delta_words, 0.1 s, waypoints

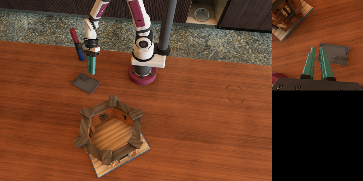R -233 786 607, -11 86 -50, -90 12 41, 12. Camera 936, 0 85 53, 100 0 0

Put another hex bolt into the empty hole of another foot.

R left 34 down 43 away 53 tipnear 10 cw 3 tipleft 6
